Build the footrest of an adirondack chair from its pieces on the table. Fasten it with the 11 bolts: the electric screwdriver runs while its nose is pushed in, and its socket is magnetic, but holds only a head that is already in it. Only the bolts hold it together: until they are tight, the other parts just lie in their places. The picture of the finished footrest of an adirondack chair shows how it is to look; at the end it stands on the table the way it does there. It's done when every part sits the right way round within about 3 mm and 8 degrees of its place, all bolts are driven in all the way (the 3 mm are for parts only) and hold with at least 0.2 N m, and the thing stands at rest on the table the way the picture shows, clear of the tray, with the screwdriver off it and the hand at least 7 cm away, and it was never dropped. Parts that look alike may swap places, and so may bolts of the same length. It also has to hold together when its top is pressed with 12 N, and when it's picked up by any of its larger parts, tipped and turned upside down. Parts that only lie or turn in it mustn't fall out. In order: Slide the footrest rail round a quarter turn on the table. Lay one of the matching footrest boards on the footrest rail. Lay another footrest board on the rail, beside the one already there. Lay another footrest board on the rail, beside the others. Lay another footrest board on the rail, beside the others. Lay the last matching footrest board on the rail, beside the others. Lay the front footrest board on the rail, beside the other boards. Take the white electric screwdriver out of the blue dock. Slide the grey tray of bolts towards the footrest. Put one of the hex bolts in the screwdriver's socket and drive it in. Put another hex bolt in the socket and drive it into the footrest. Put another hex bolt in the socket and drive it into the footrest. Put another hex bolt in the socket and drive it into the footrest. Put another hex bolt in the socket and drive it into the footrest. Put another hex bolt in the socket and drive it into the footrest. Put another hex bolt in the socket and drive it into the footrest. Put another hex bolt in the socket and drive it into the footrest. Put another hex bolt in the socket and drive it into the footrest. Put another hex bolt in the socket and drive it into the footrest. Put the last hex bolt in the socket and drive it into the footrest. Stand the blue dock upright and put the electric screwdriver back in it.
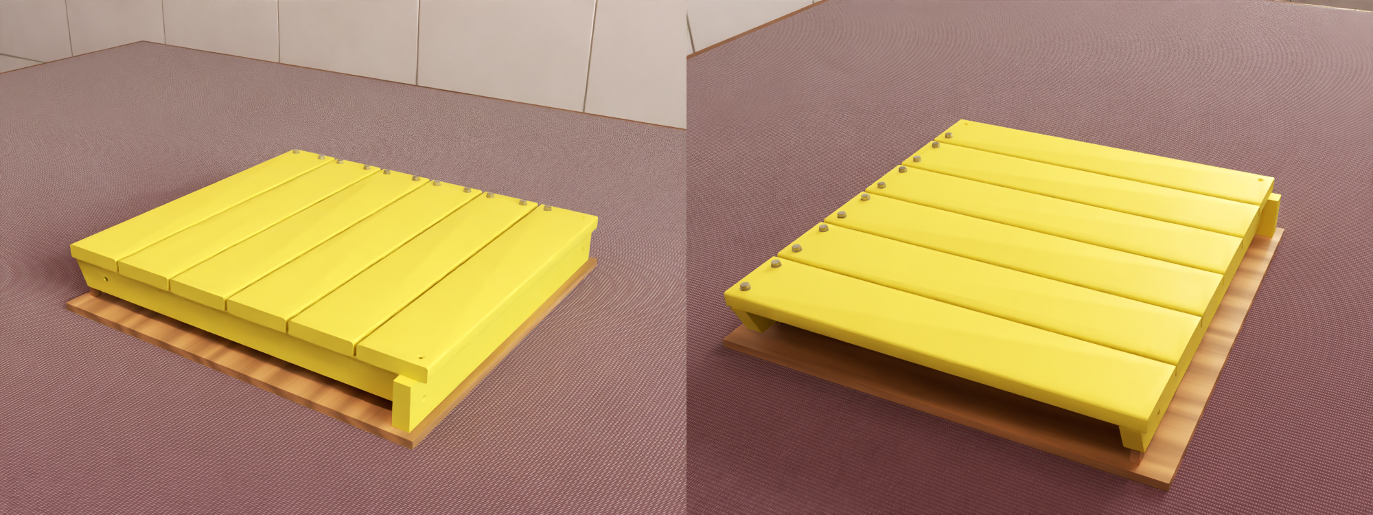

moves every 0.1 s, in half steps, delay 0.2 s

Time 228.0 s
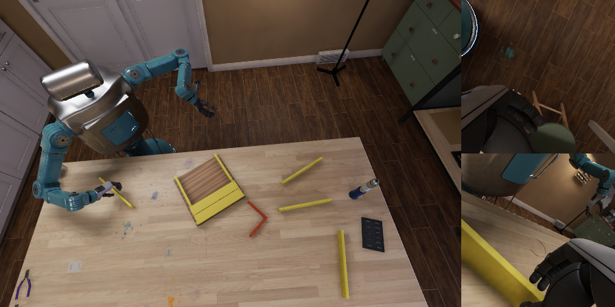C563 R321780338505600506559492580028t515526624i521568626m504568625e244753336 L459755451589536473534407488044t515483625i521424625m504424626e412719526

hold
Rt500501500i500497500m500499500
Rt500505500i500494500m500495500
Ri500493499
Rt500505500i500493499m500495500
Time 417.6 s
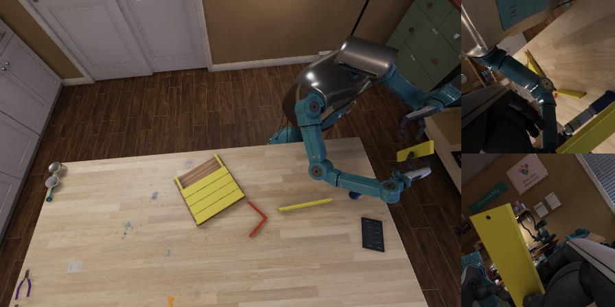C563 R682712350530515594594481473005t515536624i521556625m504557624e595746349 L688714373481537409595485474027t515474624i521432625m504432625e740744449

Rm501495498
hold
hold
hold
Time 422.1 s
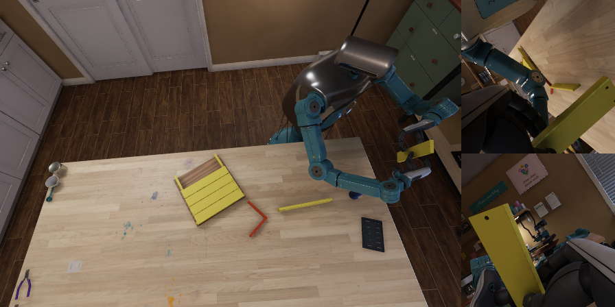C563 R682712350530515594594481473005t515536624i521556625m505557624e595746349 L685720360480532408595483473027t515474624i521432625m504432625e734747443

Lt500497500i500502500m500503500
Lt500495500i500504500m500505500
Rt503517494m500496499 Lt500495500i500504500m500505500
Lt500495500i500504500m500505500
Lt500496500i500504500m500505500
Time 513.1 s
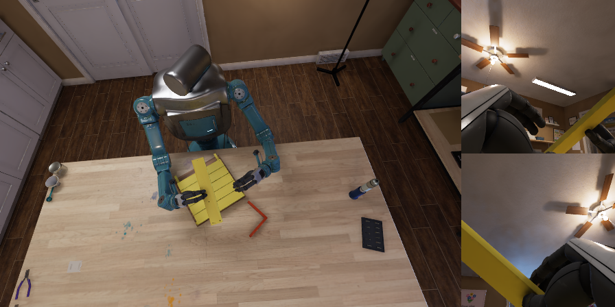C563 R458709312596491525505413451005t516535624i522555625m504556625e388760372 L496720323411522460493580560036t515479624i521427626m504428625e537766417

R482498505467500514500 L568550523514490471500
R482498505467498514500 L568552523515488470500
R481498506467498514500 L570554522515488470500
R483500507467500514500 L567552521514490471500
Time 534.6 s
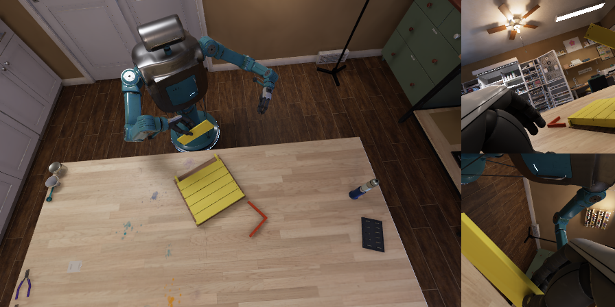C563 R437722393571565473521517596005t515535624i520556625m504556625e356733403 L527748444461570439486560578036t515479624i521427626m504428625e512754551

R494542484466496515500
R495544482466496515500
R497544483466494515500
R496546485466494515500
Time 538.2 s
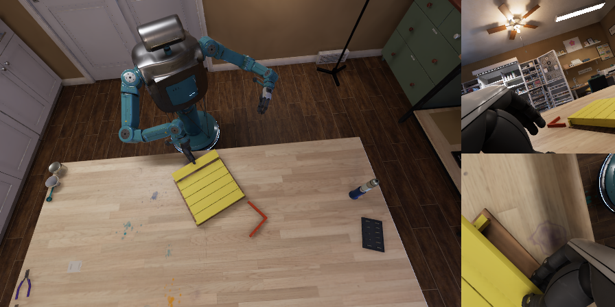C563 R431770375552536423479593530005t516535624i521555625m505556625e346743407 L527748444461570439486560578036t515479624i521427626m504428625e512754551

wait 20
Ri499490496
hold
hold
hold
Rm500494497
hold
hold
hold
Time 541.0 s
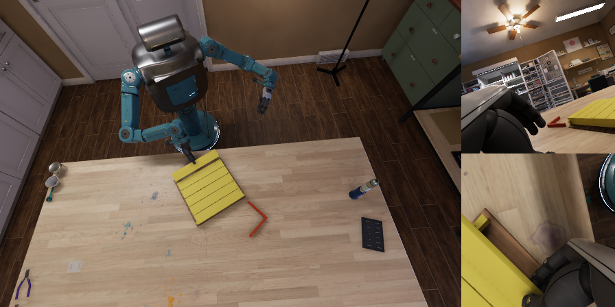C563 R431770375552536423479593530005t516535624i521556625m504556625e346743407 L527748444461570439486560578036t515479624i521427626m504428625e512754551

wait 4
R500500500
R500504500
R500508500501502498500
R499514497502502496500
R499518497502504496500
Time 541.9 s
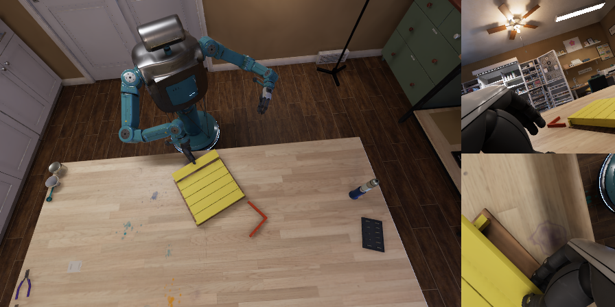C563 R432771375552536423479593530005t516535624i521556625m504556625e346743407 L527748444461570439486560578036t515479624i521427626m504428625e512754551

R499520497502504496500
R502518501
R500514500
R500512500
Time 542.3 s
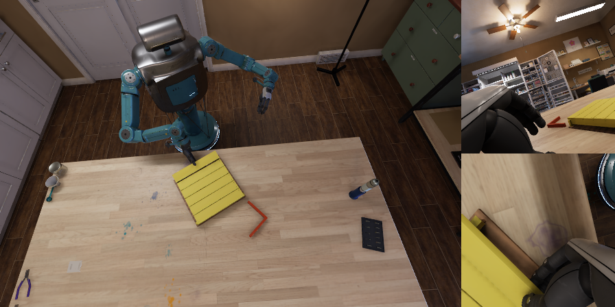C563 R431775374551536422482593531005t516535624i521556625m504556625e346745408 L527748444461570439486560578036t515479624i521427626m504428625e512754551

R500510500
R499510502
R497512501
R497512501
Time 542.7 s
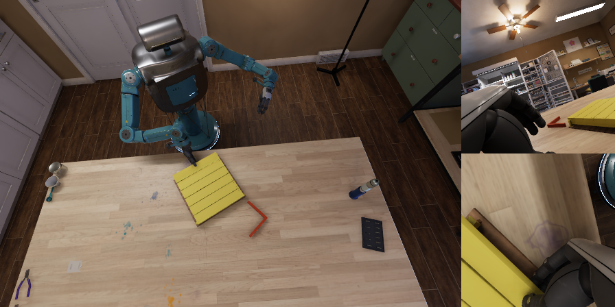C563 R432777374551536422483593531005t515535624i521556625m504556625e345746409 L527748444461570439486560578036t515479624i521427626m504428625e512754551

hold
R500508500
hold
hold
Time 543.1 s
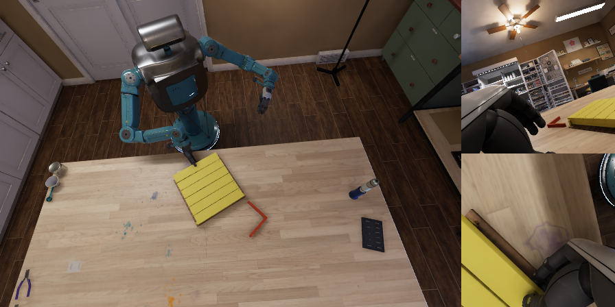C563 R431778374551535421483594531006t515536624i521556625m504557625e345746409 L527748444461570439486560578036t515479624i521427626m504428625e512754551

hold
hold
hold
Rt503517494
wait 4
Rm500492496
hold
hold
hold
Rm501493496
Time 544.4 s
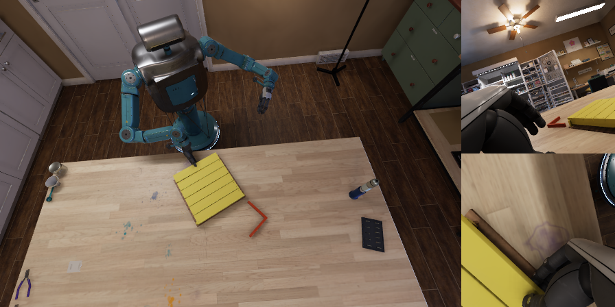C563 R431779374551535421483594531006t515536624i521556625m504557625e345746409 L527748444461570439486560578036t515479624i521427626m504428625e512754551

hold
hold
Rm500492496
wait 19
Rt504517494
hold
hold
hold
hold
hold
hold
hold
R499506502
hold
R498508504
hold
hold
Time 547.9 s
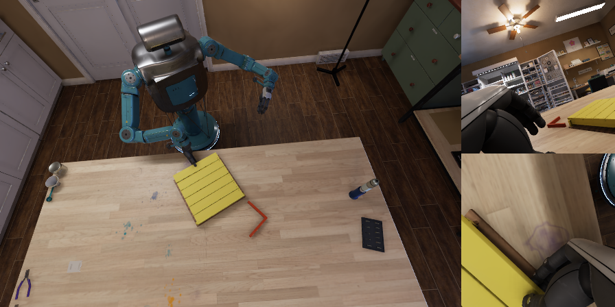C563 R431779374551535421483594530006t515535624i521556625m504557625e345747409 L527748444461570439486560578036t515479624i521427626m504428625e512754551

R500508500
R502508496
R504506495
hold
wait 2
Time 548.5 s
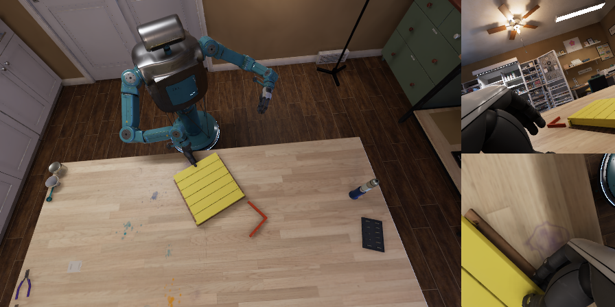C563 R432779374551535421483594531006t516535624i521556625m504557625e345747409 L527748444461570439486560578036t515479624i521427626m504428625e512754551

R500506500
R499506502t503516495
hold
hold
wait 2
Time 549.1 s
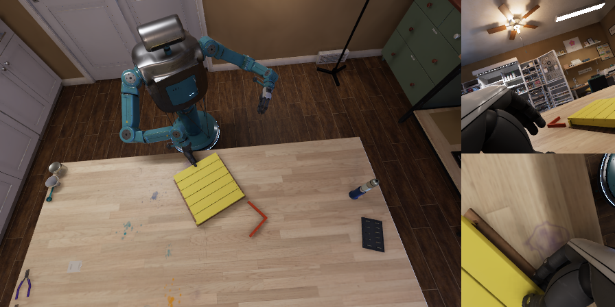C563 R432779374551535421483594531006t516535624i521556625m505557625e345747409 L527748444461570439486560578036t515479624i521427626m504428625e512754551

hold
hold
hold
hold
hold
hold
hold
hold
hold
hold
hold
hold
hold
hold
Rm501492495
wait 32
Rt502512496i500493497m500494497
R500502500t501503499i500498499m500498499
R500500500t500499500i500501500m500501500
R500498500t500499500i500501500m500501500
Rt500498500i500502500m500502500
R500498500t500498500i500502500m500502500
Rt500496500i499503500m500504500
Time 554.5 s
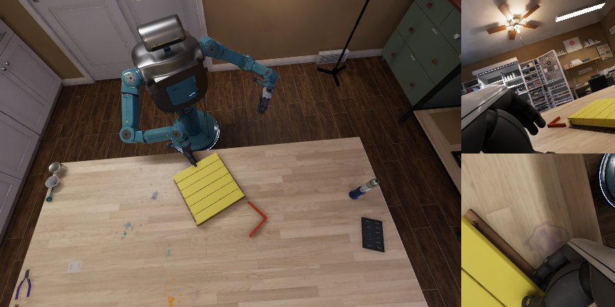C563 R431779374551536422483593531011t515533624i521559626m504559626e345746409 L527748444461570439486560578036t515479624i521427626m504428625e512754551

R496498505t500498500m500503500
R492500512i500503500
R488498521
R482492529t500498500i501504500m500503500
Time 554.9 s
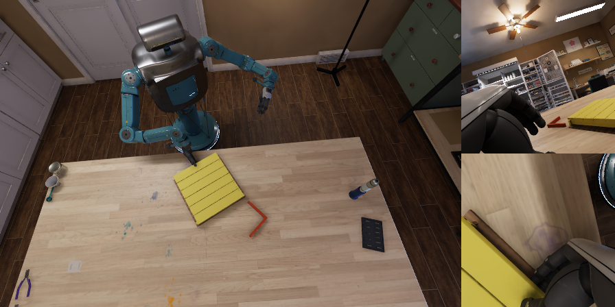C563 R431779375551536422483593531017t515530624i520562626m504563626e344746409 L527748444461570439486560578036t515479624i521427626m504428625e512754551

R478480534t500492500i500509500m500509500
R478464534t500487500i500513500m500513500
R480444533
R481428531m500506500
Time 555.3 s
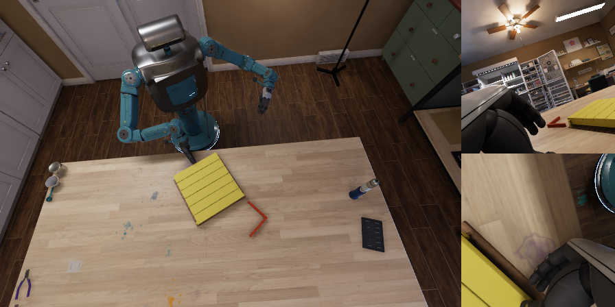C563 R426774382551536422483593531033t515523624i521571626m504571626e341746409 L527748444461570439486560578036t515479624i521427626m504428625e512754551

R486424526
R488430521i500501500
R493448515
R496466509
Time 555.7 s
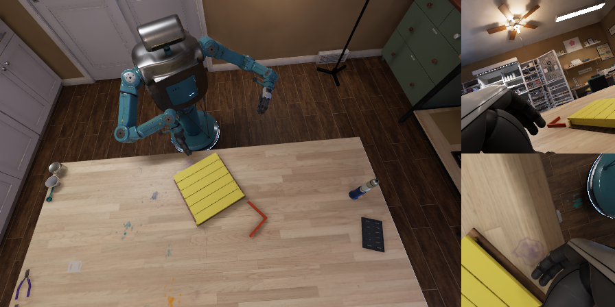C563 R423760388551536422483593531044t515517624i521576626m504577626e341741406 L527748444461570439486560578036t515479624i521427626m504428625e512754551

R498484504
hold
R500500500
hold
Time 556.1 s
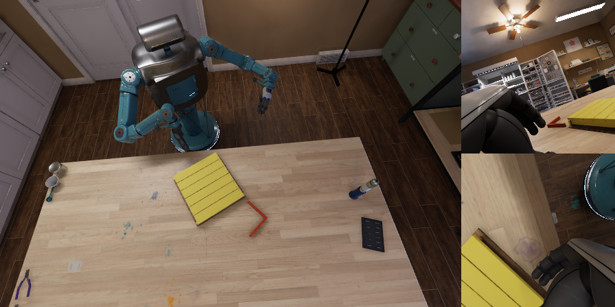C563 R422755389551536422482593531045t515517624i521577626m504577626e342739405 L527748444461570439486560578036t515479624i521427626m504428625e512754551

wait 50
B502502500
B504506499
B507510498
B511515497
B514519496
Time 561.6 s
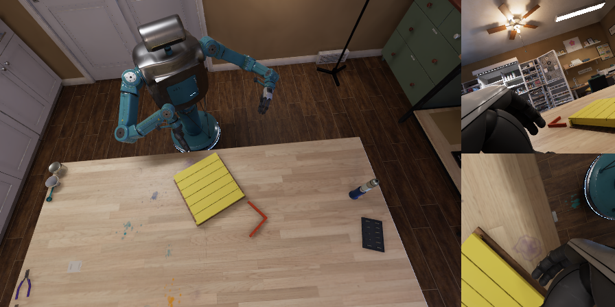C563 R425755389551536422483593531045t515517624i521577626m504577626e345739405 L529748443461570440486560578036t515479624i521427626m504428625e515754550

B517522495
B520526494
B522530493
B525534493
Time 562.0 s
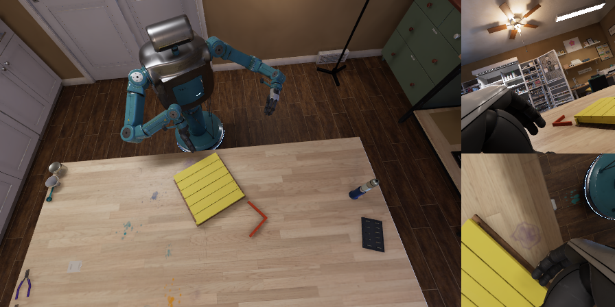C563 R434755387550536421483593532045t515517624i521577626m504577626e355739405 L540748440460570440487560579036t515479624i521427626m504428625e528754547

B528537492
B530540491
B532543491
B534546491
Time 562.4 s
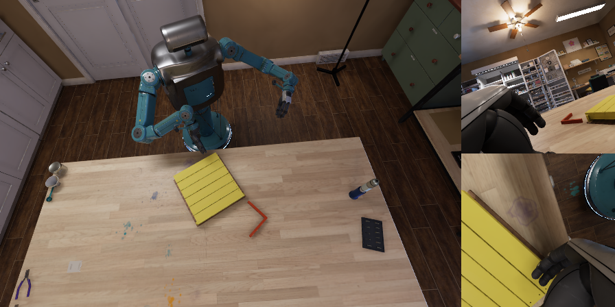C563 R451755384548536420484593532045t515517624i521577626m504577626e372739403 L558748434459570441489560579036t515479624i521427626m504428625e548754541

B536548490
B538550489
B540552488
B541554488
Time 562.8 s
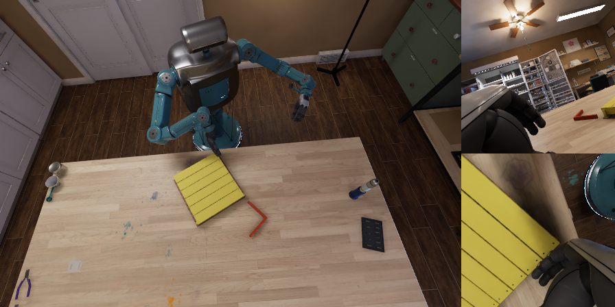C563 R473755379545536418485593532045t515517624i521577626m504577626e394739401 L581748426457570442492560579036t515479624i521427626m504428625e574754533

B542556488
B543557488
B544558488
B544559487
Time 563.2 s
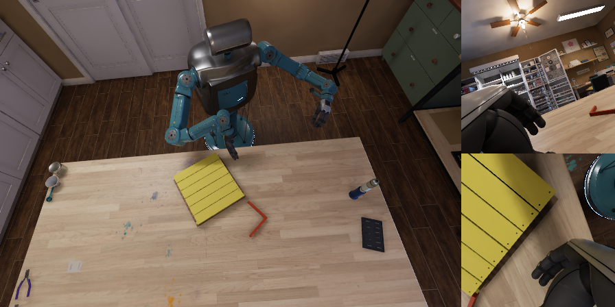C563 R498755373542536417486593533045t515517624i521577626m504577626e420739397 L607748415455570444495560580036t515479624i521427626m504428625e605754523

B544559487
B544558487
B544558488
B544558488
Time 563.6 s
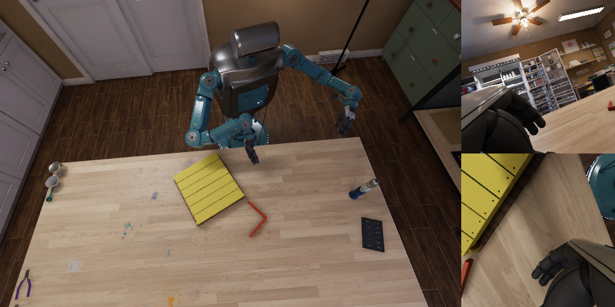C563 R527755364538536415488593534045t515517624i521577626m504577626e447739393 L638748402452570446498560580036t515479624i521427626m504428625e637754511

B543557488
B542556488
B541554488
B540553488
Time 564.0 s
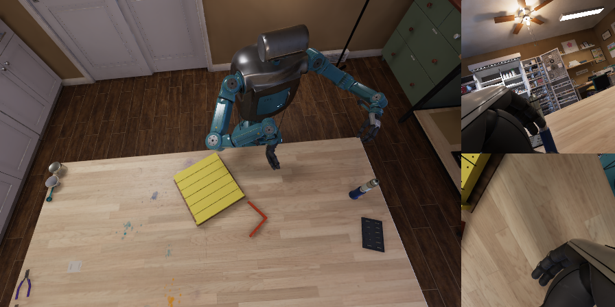C563 R552755355535536413489593534045t515517624i521577626m504577626e473739387 L665748389451570448501560580036t515479624i521427626m504428625e667754498

B538551489
B536548490
B534546490
B533543490
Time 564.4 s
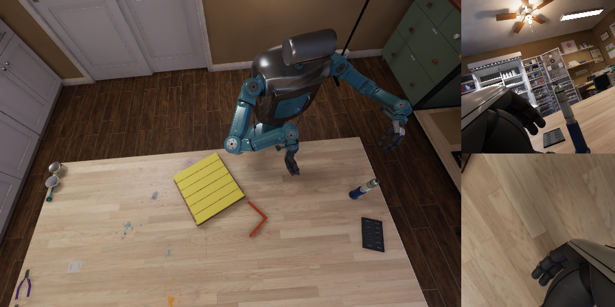C563 R571755347533536412490593534045t515517624i521577626m504577626e496739381 L685748378449570449503560580036t515479624i521427626m504428625e694754485

B531540491
B528537492
B525534493
B522530494
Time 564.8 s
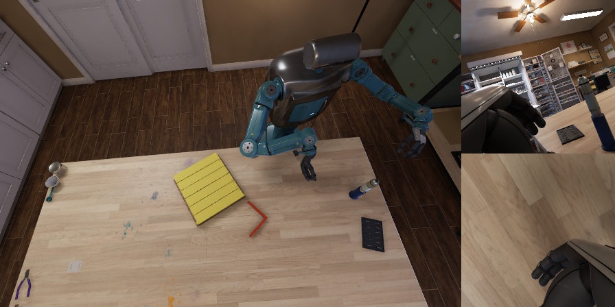C563 R588755340530536412491593535045t515517624i521577626m504577626e514739376 L703748367448570451506560580036t515479624i521427626m504428625e715754474

B519526495
B517523495
B514519496
B511515497
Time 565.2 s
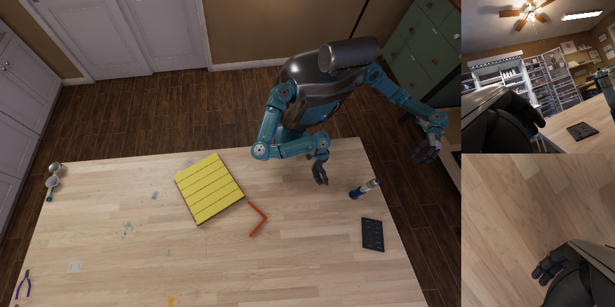C563 R600755335529536411491593535045t515517624i521577626m504577626e527739372 L715748360447570452507560579036t515479624i521427626m504428625e729754467

B508510498
B504506498
hold
hold
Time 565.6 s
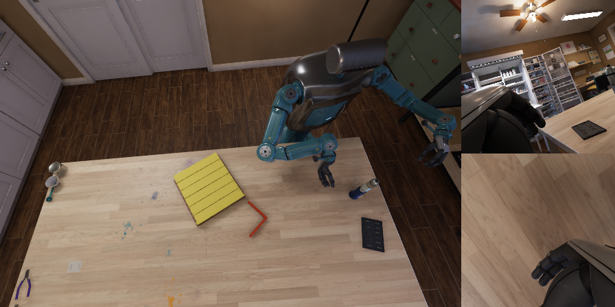C563 R605755333528536411492593535045t515517624i521577626m504577626e532739370 L720748357446570452507560579036t515479624i521427626m504428625e735754464

hold
hold
R500500500
hold
hold
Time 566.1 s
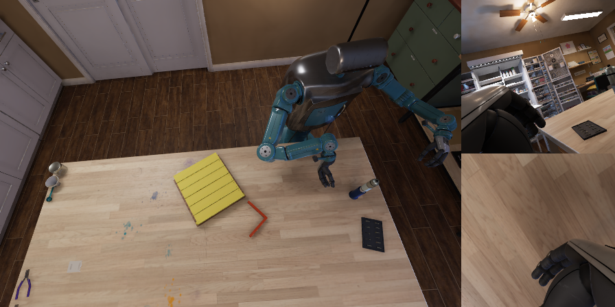C563 R604755333528536411492593535045t515517624i521577626m504577626e531739370 L720748357446570452508560579036t515479624i521427626m504428625e735754464

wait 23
R500500500502502498500
R500498498507502495500
R503498496511504492500
R505498495516506486500
R507498495523508483500
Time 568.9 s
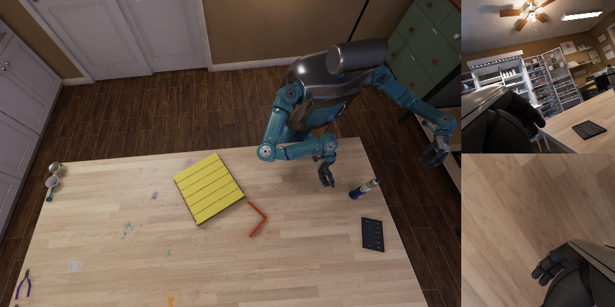C563 R604755333528538412494592538045t515517624i521577626m504577626e531739370 L720748357446570452508560579036t515479624i521427626m504428625e735754464

R507496493525510482500
R507494493528512480500
R507494493528512478500
R505496493528512478500
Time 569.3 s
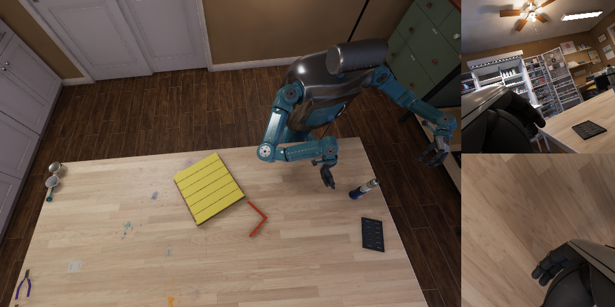C563 R606755332527549417508585552045t515517624i521577626m504577626e532739370 L720748357446570452508560579036t515479624i521427626m504428625e735754464

R506498491528510478500
R506496491528510478500
R506496491528512478500
R506496491528512480500
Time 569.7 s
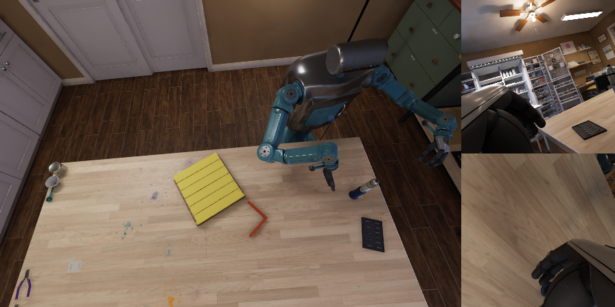C563 R607754330530561426525570567045t515517624i521577626m504577626e533740370 L720748357446570452508560579036t515479624i521427626m504428625e735754464

R506496491528512480500
R506496491530512478500
R505498493530510478500
R506498491528510478500
